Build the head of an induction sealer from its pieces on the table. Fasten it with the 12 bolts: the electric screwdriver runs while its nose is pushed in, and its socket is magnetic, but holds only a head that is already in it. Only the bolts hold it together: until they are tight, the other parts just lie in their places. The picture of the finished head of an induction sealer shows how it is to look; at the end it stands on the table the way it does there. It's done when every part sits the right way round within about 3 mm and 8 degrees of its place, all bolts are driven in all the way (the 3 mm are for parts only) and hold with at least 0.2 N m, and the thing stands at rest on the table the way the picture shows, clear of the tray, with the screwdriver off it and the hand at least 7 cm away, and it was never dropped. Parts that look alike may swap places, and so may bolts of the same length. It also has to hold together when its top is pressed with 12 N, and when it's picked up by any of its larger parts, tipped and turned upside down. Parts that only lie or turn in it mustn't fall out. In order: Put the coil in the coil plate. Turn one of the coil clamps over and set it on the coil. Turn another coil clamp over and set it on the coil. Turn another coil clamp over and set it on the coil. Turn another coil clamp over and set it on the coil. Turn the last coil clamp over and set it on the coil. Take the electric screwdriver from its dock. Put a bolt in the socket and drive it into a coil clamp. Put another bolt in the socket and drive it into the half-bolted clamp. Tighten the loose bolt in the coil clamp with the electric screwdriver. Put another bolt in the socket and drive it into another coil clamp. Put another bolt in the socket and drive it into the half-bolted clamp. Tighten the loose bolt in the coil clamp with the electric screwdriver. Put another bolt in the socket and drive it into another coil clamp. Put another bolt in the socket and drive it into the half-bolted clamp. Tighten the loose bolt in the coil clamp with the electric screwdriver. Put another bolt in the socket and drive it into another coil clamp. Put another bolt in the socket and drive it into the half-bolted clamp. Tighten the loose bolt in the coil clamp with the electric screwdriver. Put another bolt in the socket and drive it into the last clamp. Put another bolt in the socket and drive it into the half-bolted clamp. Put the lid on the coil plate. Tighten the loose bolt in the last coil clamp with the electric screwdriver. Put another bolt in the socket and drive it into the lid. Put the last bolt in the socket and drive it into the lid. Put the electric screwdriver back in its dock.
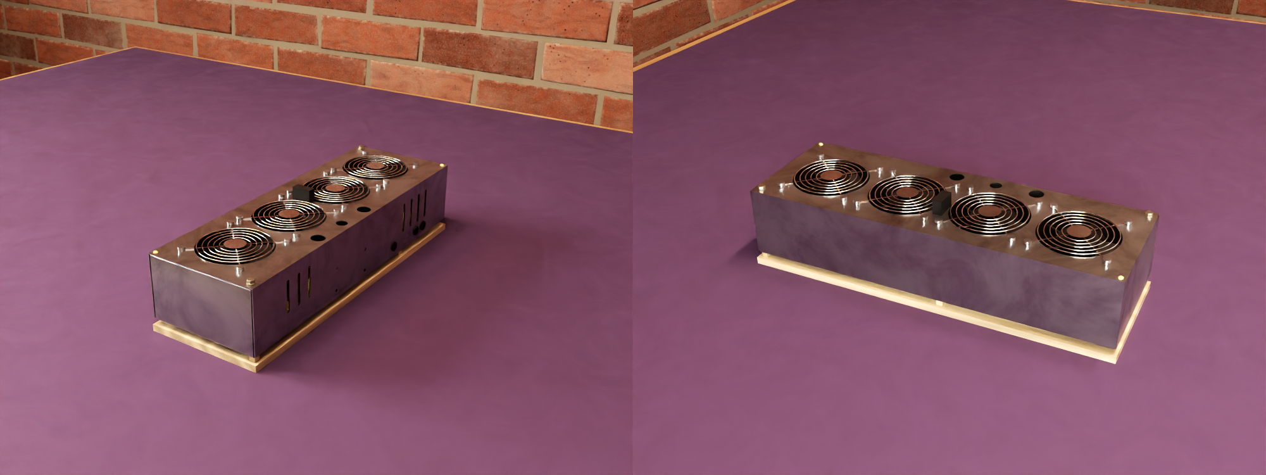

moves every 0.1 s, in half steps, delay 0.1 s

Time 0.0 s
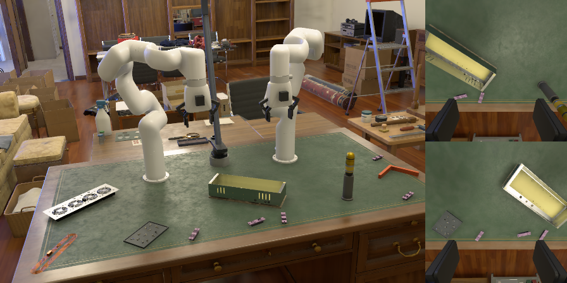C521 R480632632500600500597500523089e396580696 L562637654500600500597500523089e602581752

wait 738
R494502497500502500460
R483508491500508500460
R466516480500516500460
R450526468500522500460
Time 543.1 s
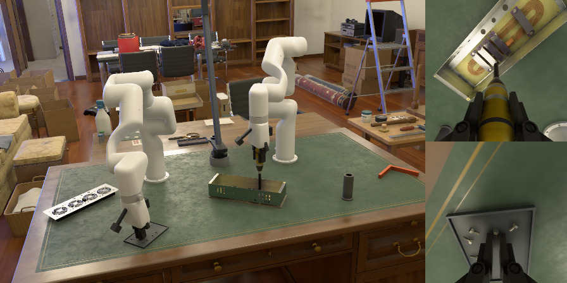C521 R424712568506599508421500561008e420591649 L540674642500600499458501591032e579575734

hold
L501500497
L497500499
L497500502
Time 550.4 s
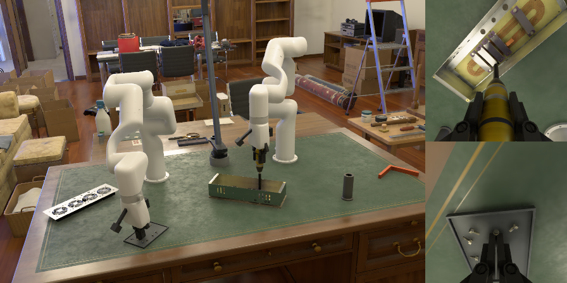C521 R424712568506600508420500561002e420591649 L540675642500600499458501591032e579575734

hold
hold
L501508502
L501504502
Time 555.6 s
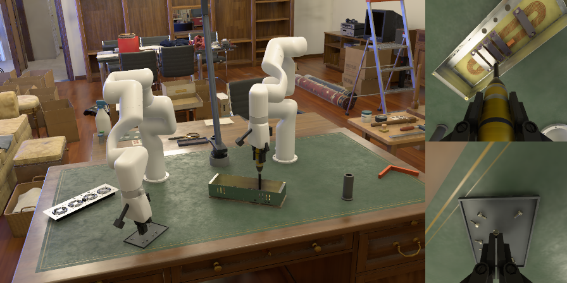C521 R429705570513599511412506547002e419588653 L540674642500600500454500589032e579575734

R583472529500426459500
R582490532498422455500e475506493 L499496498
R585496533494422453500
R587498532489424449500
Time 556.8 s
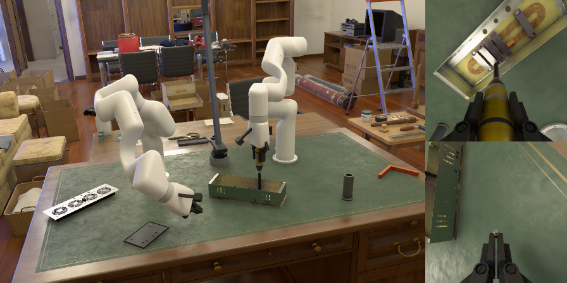C521 R481701590567562540493559419002e404599643 L540673641500600500454500589032e579575734

R583498529458456434500
R583498529456460433500
R586496530453464432500
R579494531458474441500
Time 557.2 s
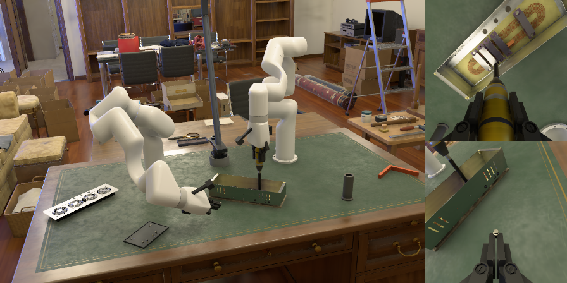C521 R498700596579541546539524411002e396613635 L539673641500600500454500589032e579575734

R570494530467482454500
R556494526480490472500
R537498516
R520496507499500498500
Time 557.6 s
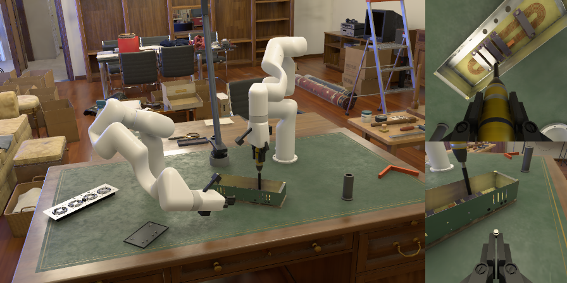C521 R509699600583531547549500413002e395620632 L539673641500600500454500589032e579575734

hold
hold
hold
hold
hold
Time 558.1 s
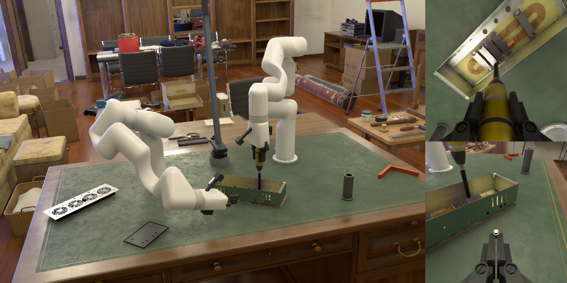C521 R510699601583530548550500413002e395621632 L540673641500600500454500589032e579575734

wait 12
L500486500
L500472500
L500446500
L501428502
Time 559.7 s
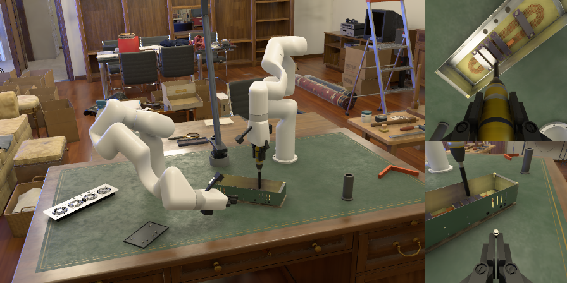C521 R510699601583530548550500413002e395620632 L539670641500600499454501589032e579575736

L490418487
L479424471
L460444449502502499500
L445460427500504500500
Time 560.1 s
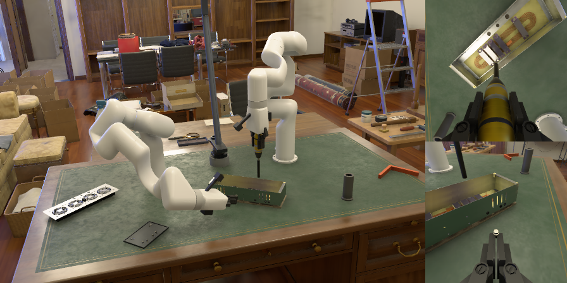C521 R510699601583530548550500413002e395620632 L537655638500600499454501589032e579575733

L437482416
L437492409500504500500
L437496409
L440500414498504501500
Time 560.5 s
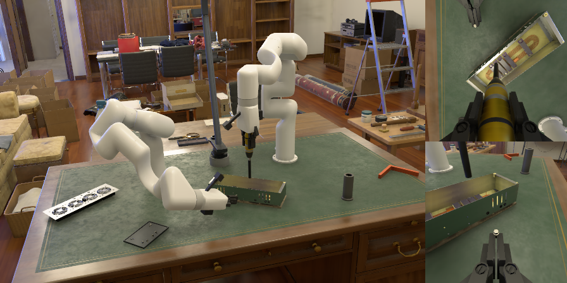C521 R510699601583530548550500413002e395620632 L525651620501600500457500590032e574579711

L443502424
L449506434
L465510453500502500500
L479512475
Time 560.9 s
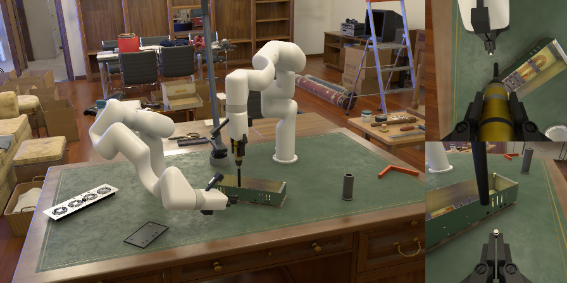C521 R510699601583530548550500413002e395620632 L514652606500600500458500591032e569587696

L490510490
L495504496498500501500
hold
hold
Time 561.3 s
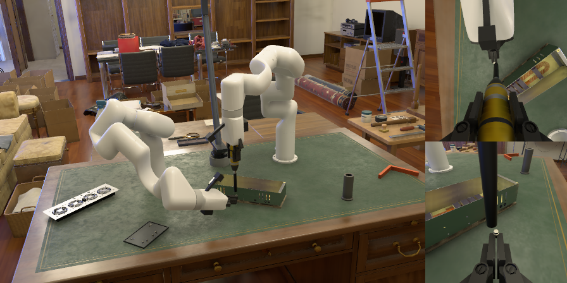C521 R510699601583530548550500413002e395620632 L512654603500600500458500591032e568588694

hold
hold
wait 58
L502502499
L504510495
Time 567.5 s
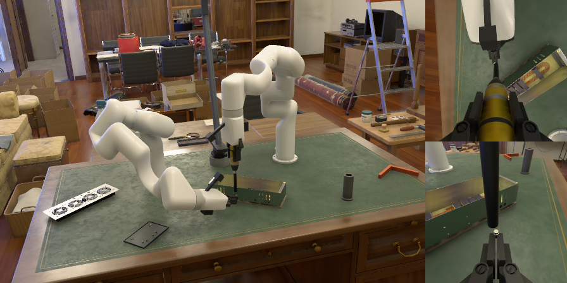C521 R510699601583530548550500413002e395620632 L512654603500600499458501591032e568588694

L506514494
L503514498
L500508500
L498504501
